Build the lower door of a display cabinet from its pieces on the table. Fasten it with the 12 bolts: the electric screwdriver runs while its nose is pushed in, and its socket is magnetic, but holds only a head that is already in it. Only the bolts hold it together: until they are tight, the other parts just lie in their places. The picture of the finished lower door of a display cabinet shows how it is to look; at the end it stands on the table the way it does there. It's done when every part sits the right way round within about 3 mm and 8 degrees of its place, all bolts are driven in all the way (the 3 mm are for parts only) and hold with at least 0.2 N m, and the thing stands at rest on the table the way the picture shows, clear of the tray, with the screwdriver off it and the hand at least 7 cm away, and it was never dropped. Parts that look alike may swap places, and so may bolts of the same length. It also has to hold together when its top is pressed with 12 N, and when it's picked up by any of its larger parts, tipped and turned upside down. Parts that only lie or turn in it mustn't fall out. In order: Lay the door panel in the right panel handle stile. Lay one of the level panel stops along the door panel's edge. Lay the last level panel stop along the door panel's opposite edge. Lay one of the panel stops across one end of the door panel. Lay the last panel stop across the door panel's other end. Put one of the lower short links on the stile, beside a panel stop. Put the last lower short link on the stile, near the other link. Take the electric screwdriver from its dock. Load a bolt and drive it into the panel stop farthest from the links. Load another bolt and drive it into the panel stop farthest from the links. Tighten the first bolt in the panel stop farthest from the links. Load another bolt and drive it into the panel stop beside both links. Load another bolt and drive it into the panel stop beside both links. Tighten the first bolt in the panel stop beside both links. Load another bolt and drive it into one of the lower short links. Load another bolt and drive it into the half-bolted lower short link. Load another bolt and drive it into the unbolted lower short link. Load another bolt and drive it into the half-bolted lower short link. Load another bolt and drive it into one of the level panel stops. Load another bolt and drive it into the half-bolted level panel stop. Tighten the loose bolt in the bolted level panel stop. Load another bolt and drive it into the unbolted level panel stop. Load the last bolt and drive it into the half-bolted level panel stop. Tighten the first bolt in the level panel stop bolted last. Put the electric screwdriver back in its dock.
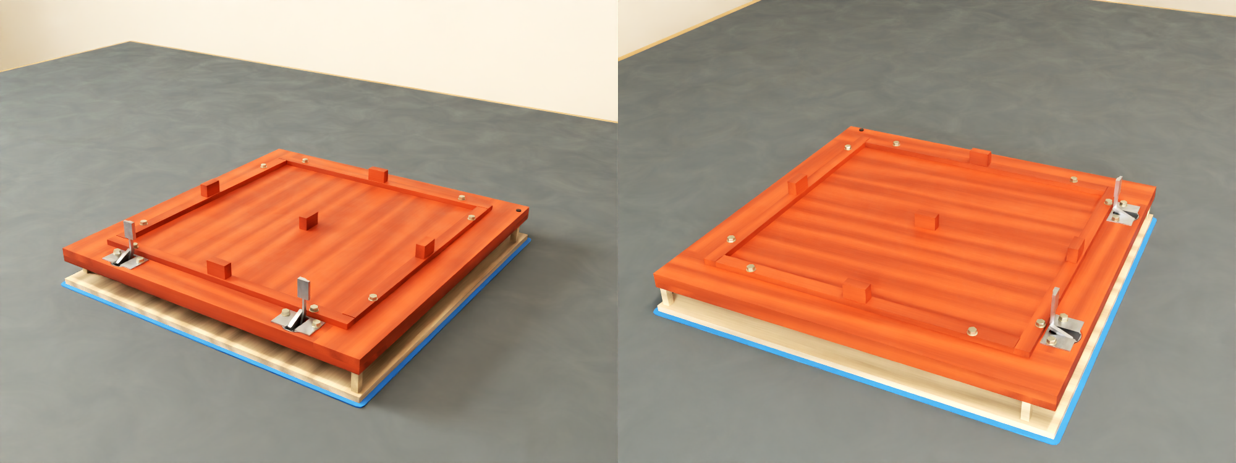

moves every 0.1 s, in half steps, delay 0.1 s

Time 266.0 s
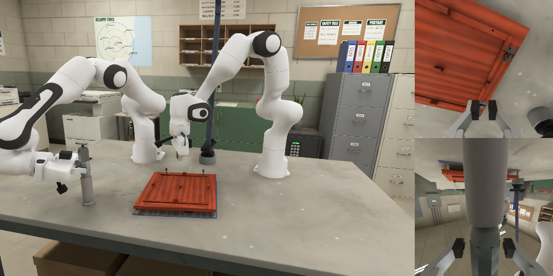C514 R389579459593517533466500594054e386494516 L471584505498600500462499592012e554459532

R500500500500500500460 L592458459500440498500
R500500500500500500460 L592460457500440498500
R500498500500500500464 L594460456502442498500
R500490498 L594462456502442498500
R500478498 L594464458502442498500
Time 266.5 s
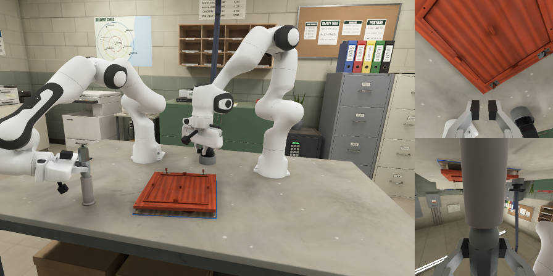C514 R390579459593517533466500594034e386493516 L496573494498600501419498559012e574452542

R500460498 L596464458502440498500
R500448500 L596466456500440498500
R500438500 L594468456500442498500e554504541
R498434500 L594468456502442498500
R498432500 L596468456502440498500
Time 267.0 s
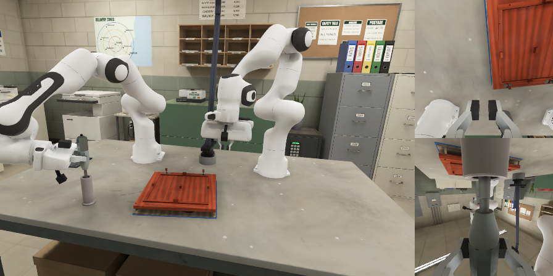C514 R390567459593517533466500594034e387488519 L521565483498600501400498508012e590451554

R498432500e510470519 L598470456500440498500
R500432500 L598470456500442498500
R500436500 L596470454500442498500
R500448500 L596472456500440496500
R500462500 L598474456500440496500
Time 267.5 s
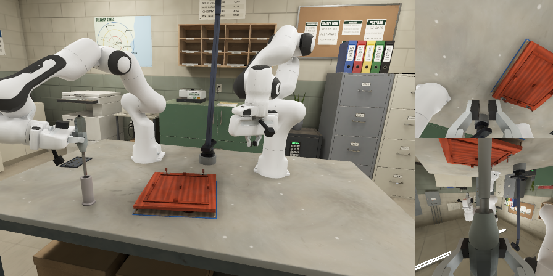C514 R389550459593517533466500594034e389480525 L546557472498600501411499455012e598454566

R500478500 L598474454500442498500
L598474452500442498500
L600474454500440498500
L600476456500440498500
L593480461500446498500
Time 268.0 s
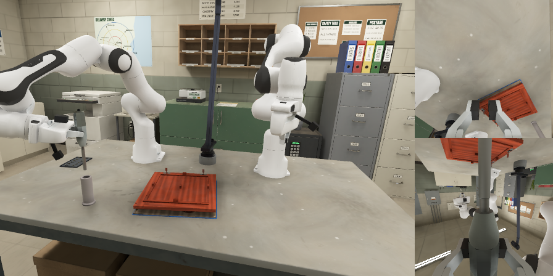C514 R389546459593517533466500594034e389478527 L572550460499600500447500415012e595455570

L583484464500452498500
L565488469500462498500
L544494480500474498500
L525496487500486498500
hold
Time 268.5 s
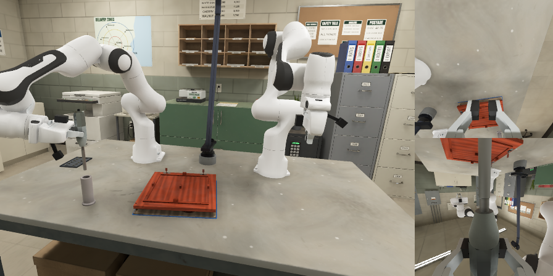C514 R389546459593517533466500594034e389478527 L589547453499600500480500402012e592453565

hold
hold
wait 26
R502498500 L498500500500500500540
R512496503500502500500 L490496501500500500540
R525494506500504500500 L476490504500500500540
